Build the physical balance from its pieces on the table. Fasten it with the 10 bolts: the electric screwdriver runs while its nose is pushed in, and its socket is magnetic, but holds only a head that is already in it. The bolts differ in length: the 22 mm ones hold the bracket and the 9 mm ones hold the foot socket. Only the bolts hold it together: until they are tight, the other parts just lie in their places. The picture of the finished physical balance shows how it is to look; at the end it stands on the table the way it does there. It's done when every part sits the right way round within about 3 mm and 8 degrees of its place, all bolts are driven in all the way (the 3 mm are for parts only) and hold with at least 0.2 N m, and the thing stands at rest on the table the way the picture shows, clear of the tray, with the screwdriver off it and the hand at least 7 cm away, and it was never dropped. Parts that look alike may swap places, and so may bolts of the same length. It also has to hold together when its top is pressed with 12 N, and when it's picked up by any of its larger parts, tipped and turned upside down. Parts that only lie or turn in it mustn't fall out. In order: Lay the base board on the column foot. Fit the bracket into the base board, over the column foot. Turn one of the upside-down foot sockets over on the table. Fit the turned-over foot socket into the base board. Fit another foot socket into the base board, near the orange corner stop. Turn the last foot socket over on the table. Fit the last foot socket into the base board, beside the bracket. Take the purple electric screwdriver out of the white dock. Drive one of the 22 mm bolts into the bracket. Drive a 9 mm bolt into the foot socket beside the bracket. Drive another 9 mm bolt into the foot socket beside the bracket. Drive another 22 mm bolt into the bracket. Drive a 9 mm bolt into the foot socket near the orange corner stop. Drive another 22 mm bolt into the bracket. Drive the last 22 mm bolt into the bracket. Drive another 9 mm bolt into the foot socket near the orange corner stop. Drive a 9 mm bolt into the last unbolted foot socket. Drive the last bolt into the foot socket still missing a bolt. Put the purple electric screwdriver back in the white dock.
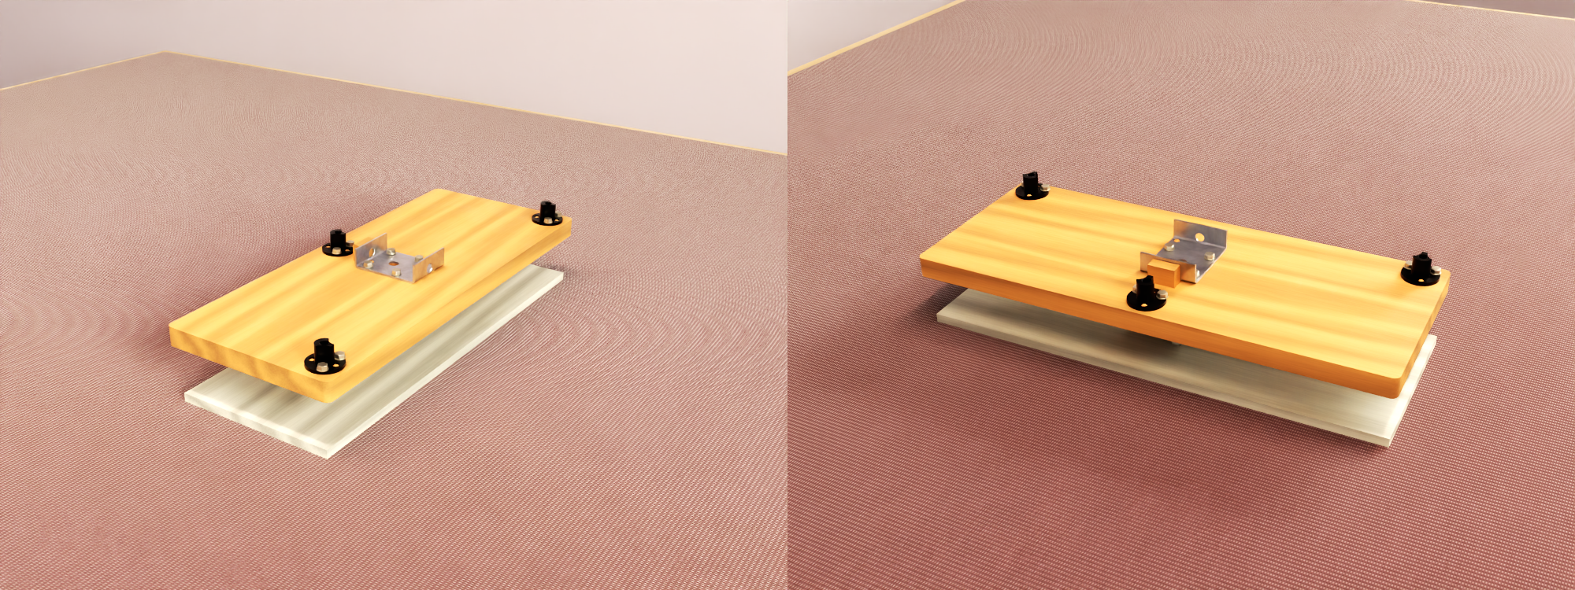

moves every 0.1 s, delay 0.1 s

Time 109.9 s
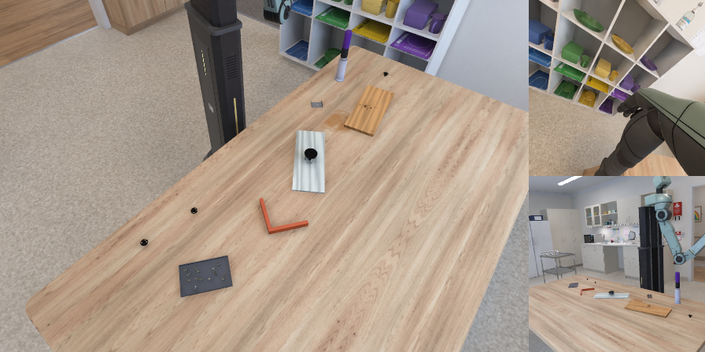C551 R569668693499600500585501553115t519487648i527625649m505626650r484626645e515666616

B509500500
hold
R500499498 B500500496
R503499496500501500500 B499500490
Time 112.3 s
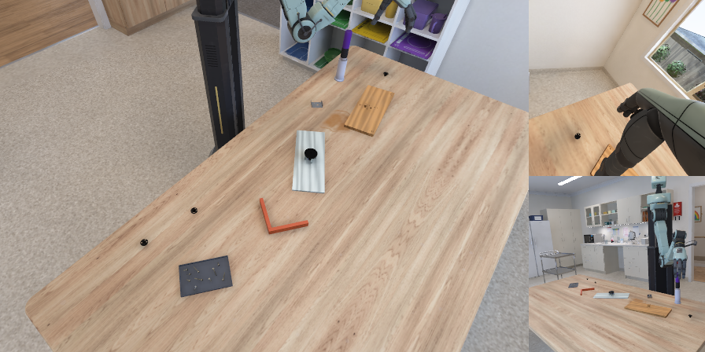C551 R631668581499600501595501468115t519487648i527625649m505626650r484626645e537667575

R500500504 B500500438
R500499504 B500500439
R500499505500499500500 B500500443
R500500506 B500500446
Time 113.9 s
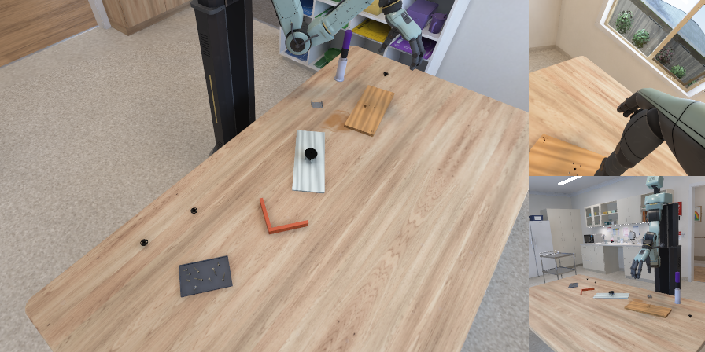C551 R624668529500600501578501437115t519487648i527625649m505626650r484626645e534666557

R502500505500499500500
hold
hold
hold
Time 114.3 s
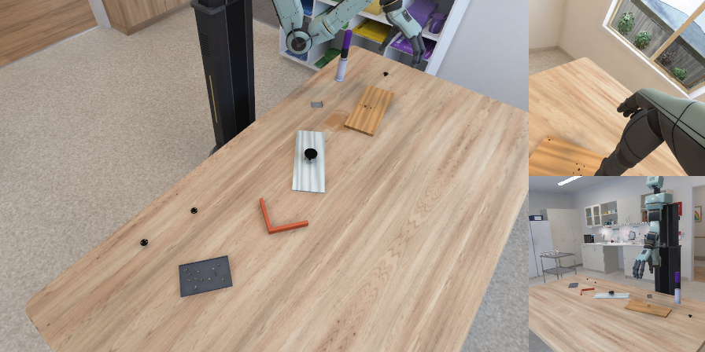C551 R624668532499600501578501438115t519487648i527625649m505626650r484626645e534666557

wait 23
Ri499500500m500497500
Ri497500500m500477497r500485501
Ri495500500m501444479r500454492
Ri494500499m502435451r502428461
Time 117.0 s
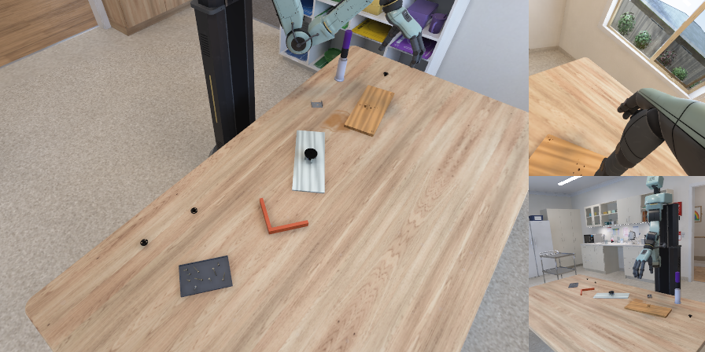C551 R624668532499600501578501438105t519487648i524625649m505597645r484606646e534666557

Rm502455447r503441442
Rm502483463r503472449
Rm501497486
Rm500500495r500499492
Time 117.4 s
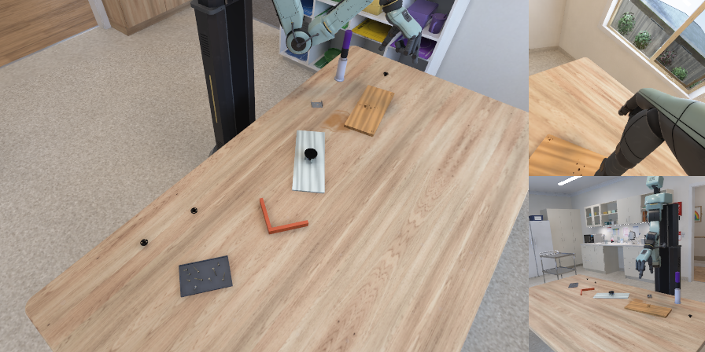C551 R624668532499600501578501438080t520487647i520620650m508552591r487548585e534666557

Rr500500495
Rt500502501i499499500m500500499r500501496
Rt500506501i499496500
Rt500509501i499493500
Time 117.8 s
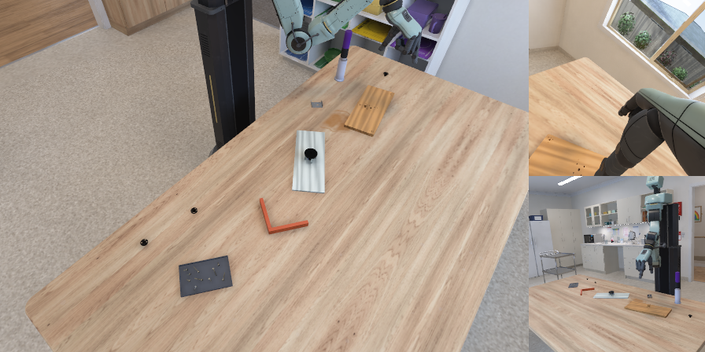C551 R624668532499600501578501438076t520489648i520615651m508553589r487549580e534666557

Rt500511501i500494499
Rt500509500
Rt500506499i500496499
Rt500504499i500493500
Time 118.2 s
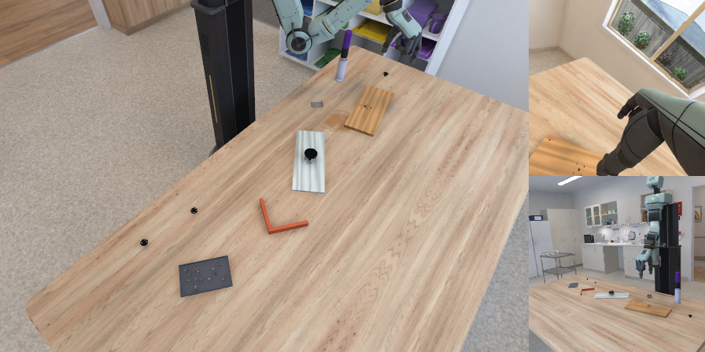C551 R624668532499600501578501438060t520501649i520609650m508553589r487549580e534666557

Rt500507500i500491496
Rt500509500i500489490
Rt500510495i502490485
Rt500510489i500496492
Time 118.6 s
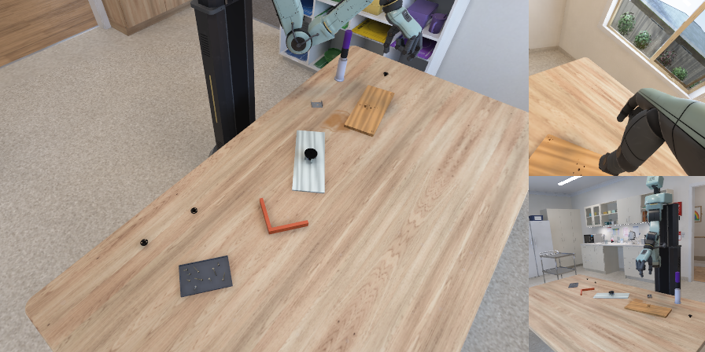C551 R624668532499600501578501438043t520511648i520594640m508553589r487549580e534666557

Rt501510484i501497492
Rt501508486i500499496
Rt500508500i502492493m500500499r500500498
Rt500510503i502487494m500500496r500500496
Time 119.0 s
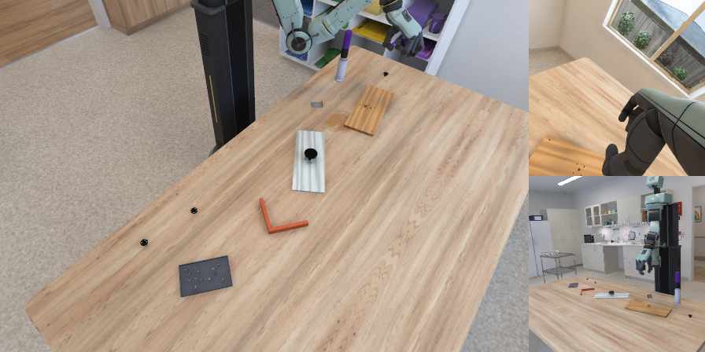C551 R624668532499600501578501438029t521523633i522590632m508553589r487549580e534666557

Rt500510503i502487495
Rt500495496i499506502m500500502r500500502
Rt501493493
Rm500500503
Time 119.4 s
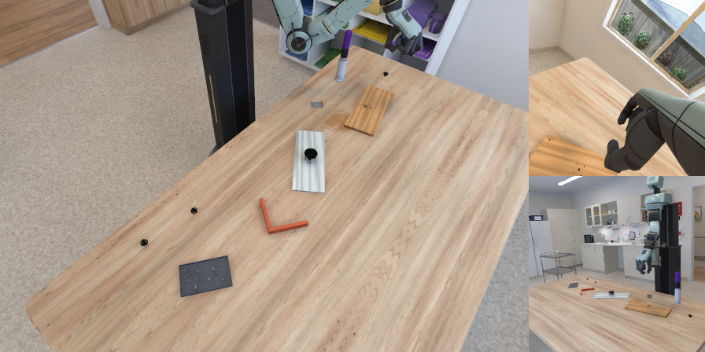C551 R624668532499600501578501438026t521524633i522587631m508553589r487549579e534666557

hold
hold
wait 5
R500497500
R500490500e500490500
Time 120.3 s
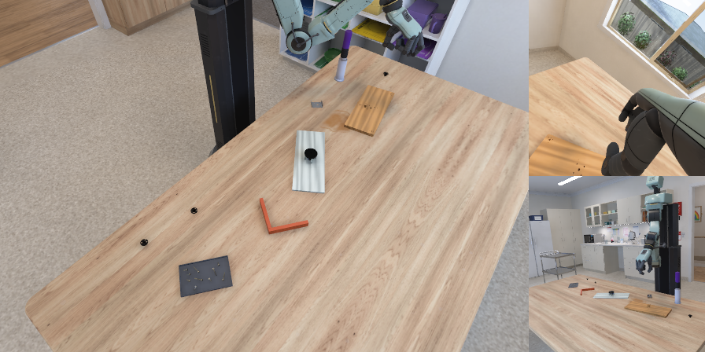C551 R624667532499600501578501438030t522522630i522590631m508553590r487549580e534666557

R500482500e499481500
R500477500e498475500
R499476500e499475500
R500477500e499475500
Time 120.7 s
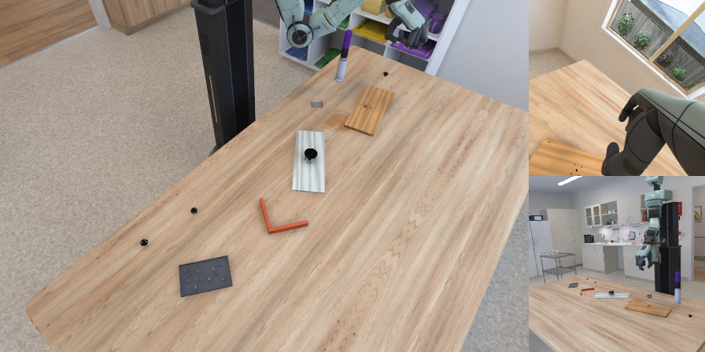C551 R624658532500600501578501438030t522522630i522590631m508553590r487549580e534657557

R500482500e498480500
R500491500
hold
hold
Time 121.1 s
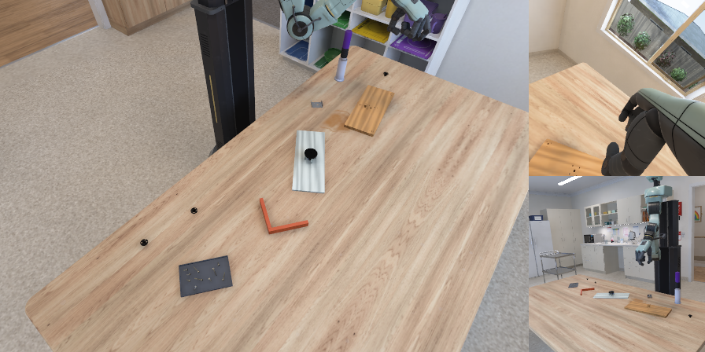C551 R624653532499600501578501438030t522522630i522590631m508553590r487549580e534652557

hold
hold
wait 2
R500504501499496503500
R500510502497490508500
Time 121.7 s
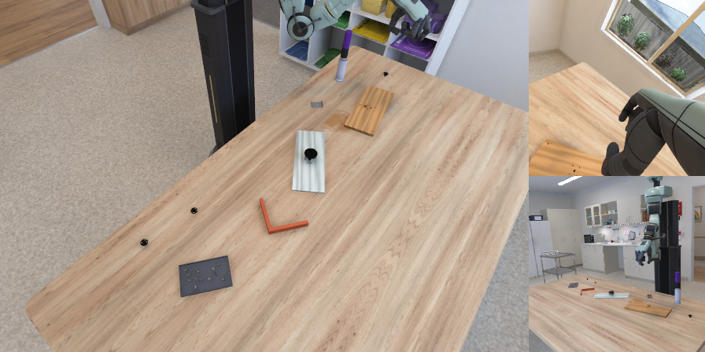C551 R624653532499600501579501438030t522522630i522590631m508553590r487549580e534652557

R500513503495486511500
R500514504495486511500
R500514504496486510500
R499513504497485510500
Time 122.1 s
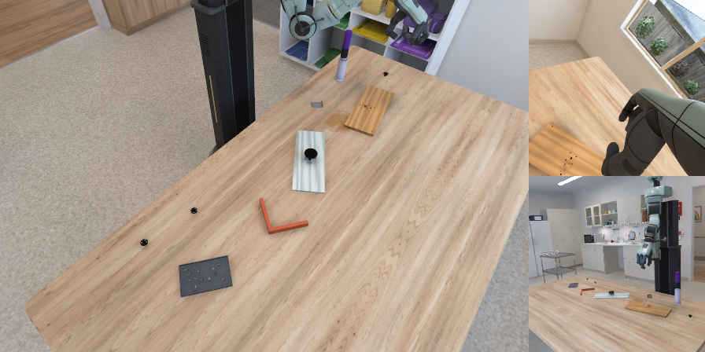C551 R624659533484598492589511455030t522522630i522590631m508553590r487549580e537651557

R499513504497485510500
R500514504497485510500
R499514504497485510500
R499514503497485510500
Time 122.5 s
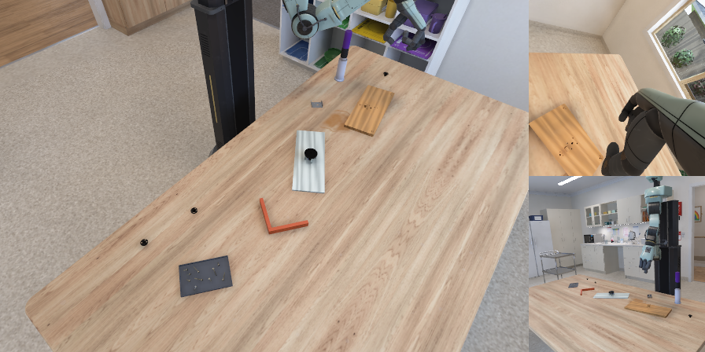C551 R623665534472594482594523476030t522522630i522590631m508553590r487549580e539650557

R499514503498485509500
R498514503498485509500
R498514503498485509500
R498514504499484509500
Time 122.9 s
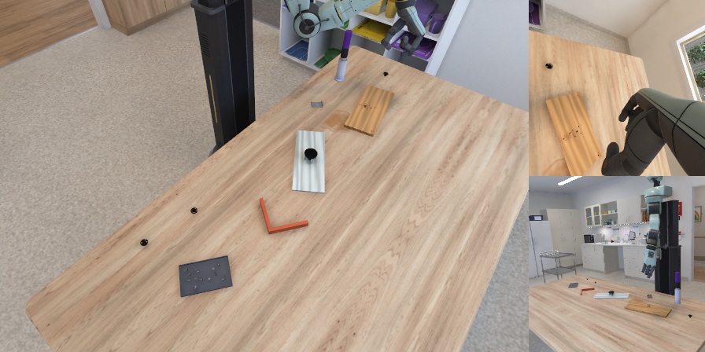C551 R622671535464589471593537497030t522522630i522590631m508553590r487549580e540649558

R498514504499484509500
R498514504499484509500
R498514505499484508500
R497514505500484508500
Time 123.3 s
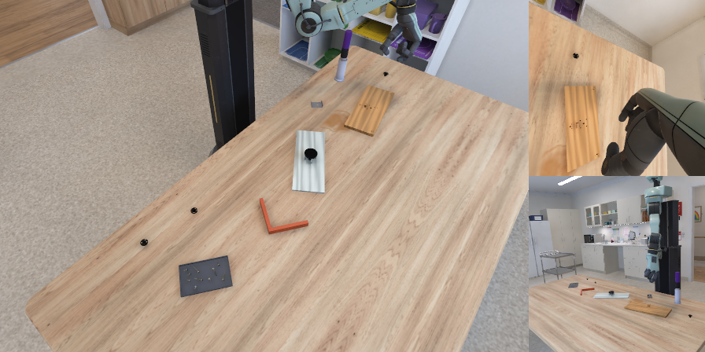C551 R621677536461583459585550519030t522522630i522590631m508553590r487549580e541649558

R497514504500485508500
R498514503500484508500
R498514503501484508500
R498514504501484508500
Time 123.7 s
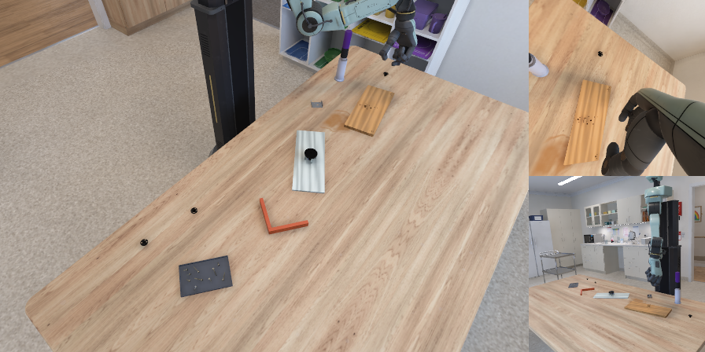C551 R620683537462578449571559538030t522522630i522590631m508553590r487549580e542648559

R497514504501484508500
R497514503502484508500
R497514503502484508500
R496514504503484507500
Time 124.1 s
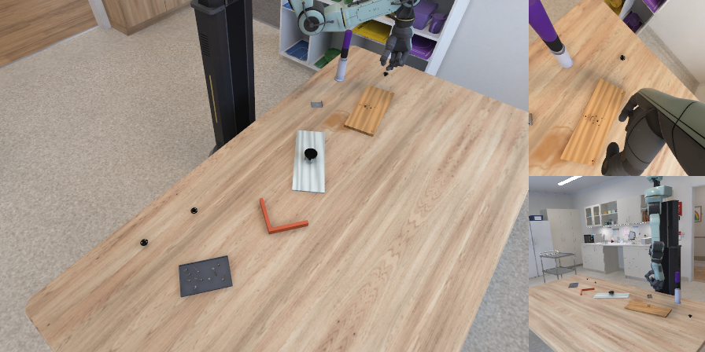C551 R619690539466574442551566555030t522522630i522590631m508553590r487549580e544648559

R496514504503483507500
R496514503503483507500
R496514502503484507500
R496514502504484507500
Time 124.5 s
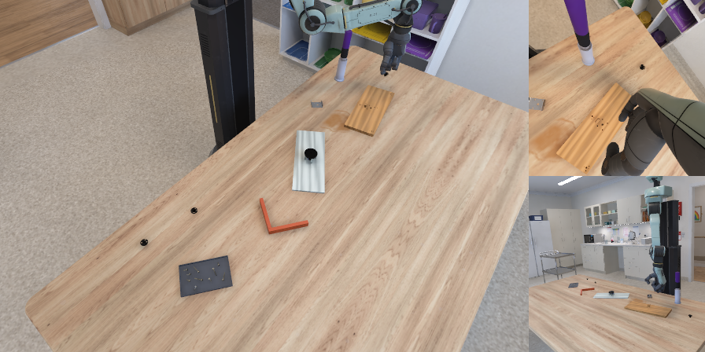C551 R617696540474573437528568568030t522522630i522590631m508553590r487549580e544647559

R497514503504484507500
R498514503504484506500
R497514502505484506500
R497514502505484506500
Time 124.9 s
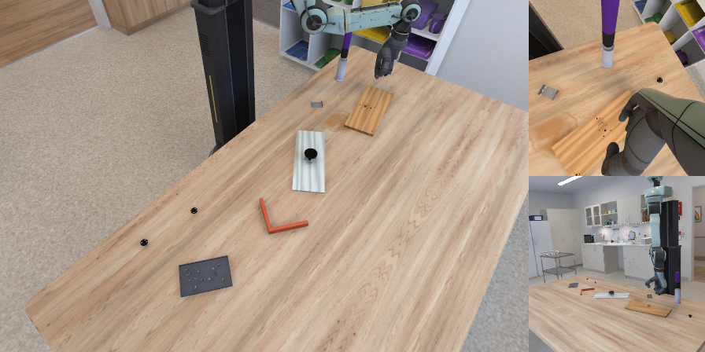C551 R616702541482575436503565576030t522522630i522590631m508553590r487549580e546647560

R497514502506484506500
R496513503506484506500
R496513502506484506500
R497513502506484506500
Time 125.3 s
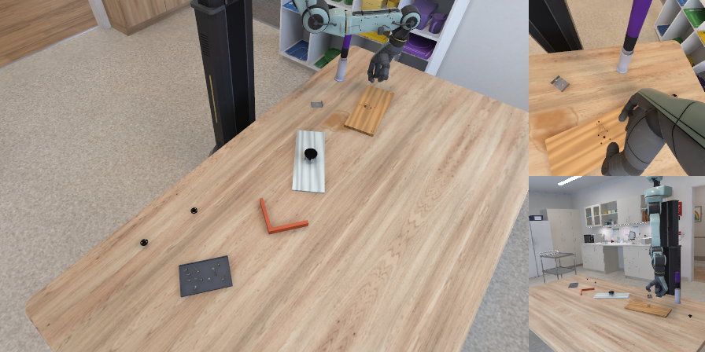C551 R615709542491579439477558578030t522522630i522590631m508553590r487549580e547646559

R497513502507484506500
R497513502508484505500
R497512501508484505500
R497513501508484505500
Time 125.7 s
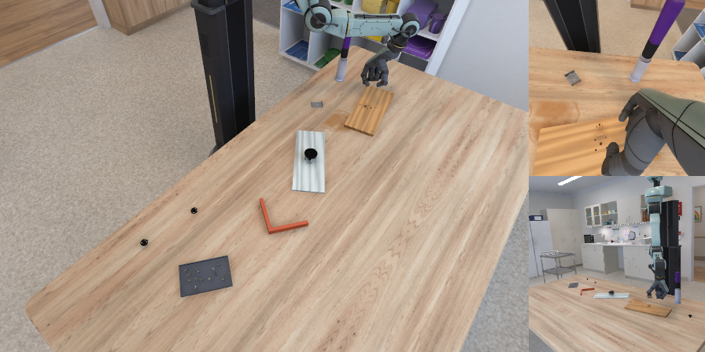C551 R614715543498585447453546575030t522522630i522590631m508553590r487549580e550644559

R497514501508485505500
R497514501508485505500
R497513501509485505500
R497513501509485504500
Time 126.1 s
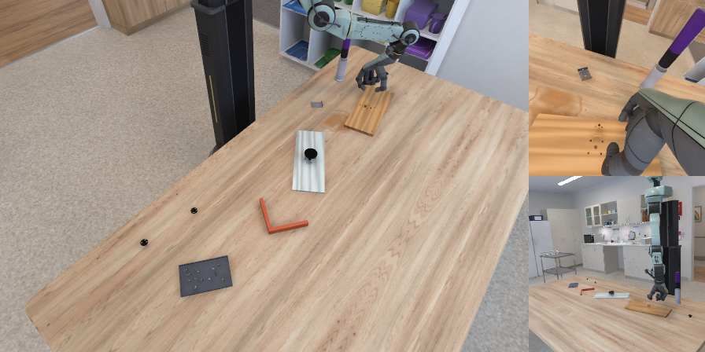C551 R613721544502591458433533566030t522522630i522590631m508553590r487549580e553642558

R497514501509485504500
R498513501510485504500
R498509501507490503500
hold
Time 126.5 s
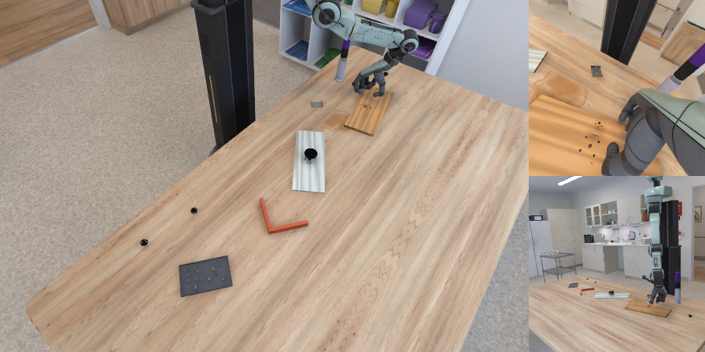C551 R612727545504596472418519553030t522522630i522590631m508553590r487549580e557639557

hold
R500500500500500500500
R500500500
hold
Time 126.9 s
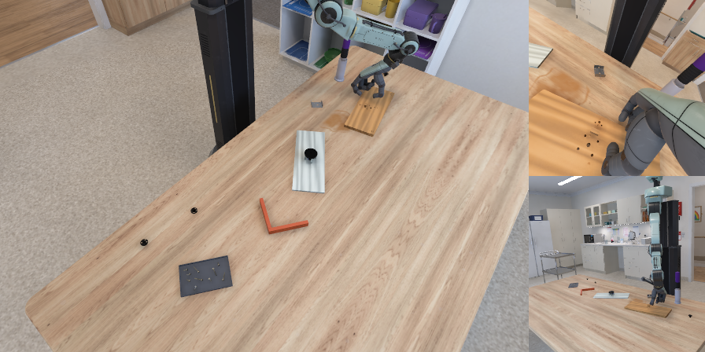C551 R612728545504596473417518552030t522522630i522590631m508553590r487549580e558639557

hold
hold
hold
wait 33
R497501496
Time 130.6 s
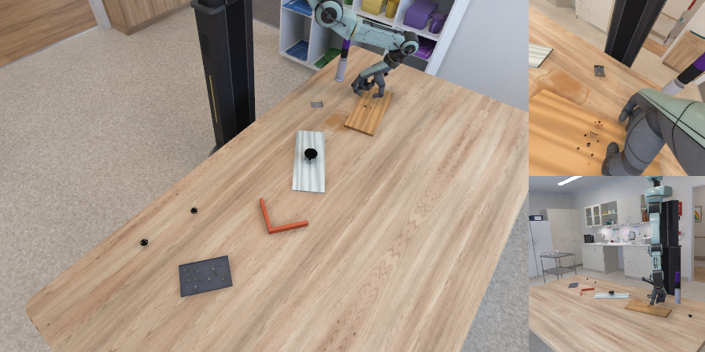C551 R612728545504596473417518552030t522522630i522590631m508553590r487549580e558639557

R492502489
R488503484
R488503484
R489505487
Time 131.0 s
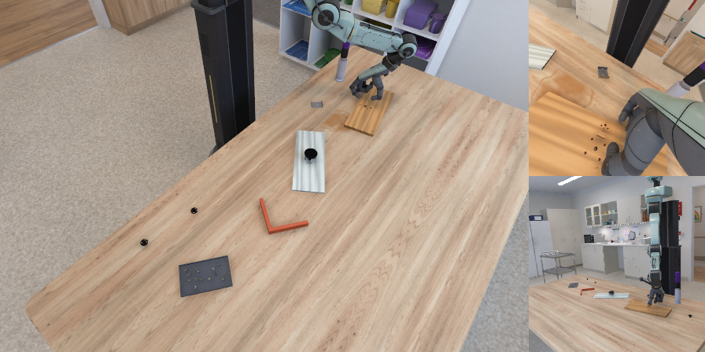C551 R608729540504596473417518553030t522522630i522590631m508553590r487549580e553642555

R493506492
R496507496
R497509498
R499509499
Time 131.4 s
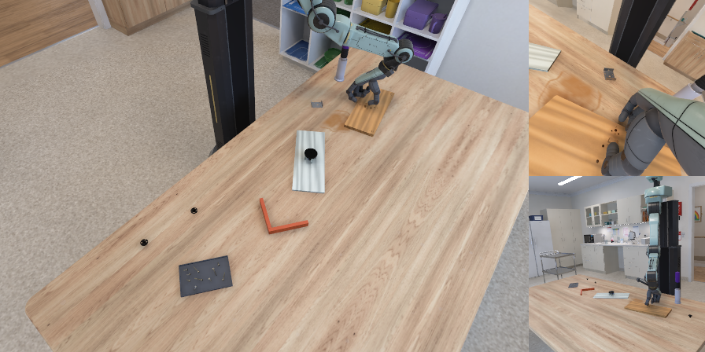C551 R605732537504596473417518553030t522522630i522590631m508553590r487549580e552643554

R500509499
R500507499
R500504500
hold
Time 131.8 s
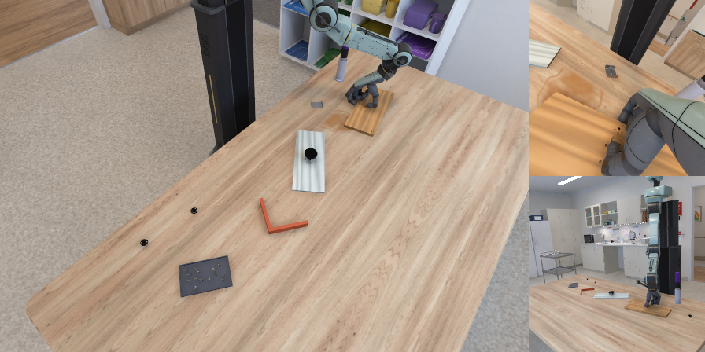C551 R605734537505596473417519552029t522523629i522590631m508553590r487549580e553642553

Rt499499501
hold
Rt499500501i500499499
Rt500504501i501496499
Rt500504500i501495499
hold
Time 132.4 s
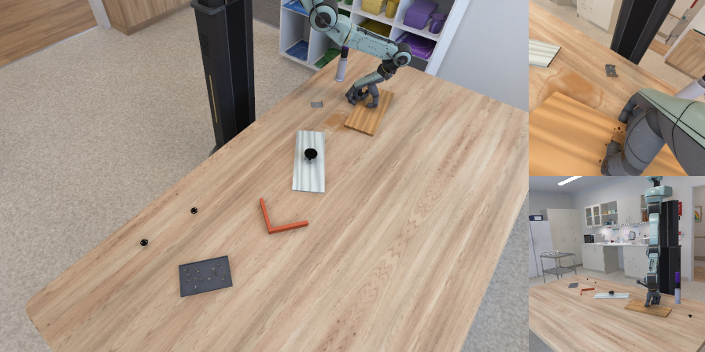C551 R606735537505596473417519552027t523524628i522588631m508553590r487549580e553642554

Rt500504501i501495500
Rt500501500i500498499
Rt500506500i501494498m500500497r500500497
Rt500511498i501489496m500500496r500500496
Rt501513497i502487495
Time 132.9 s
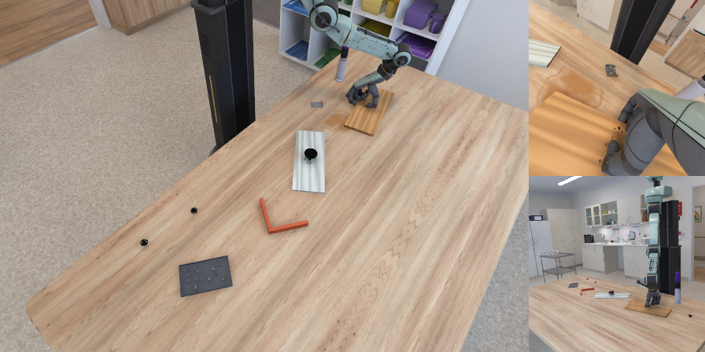C551 R606735537505596473417519552024t523526628i523585630m508553588r487549578e553642553

Rt501513497i502486495m500500496r500500497
Rm500500496r500500497
Rm500500496r500500497
Rm500500496r500500497
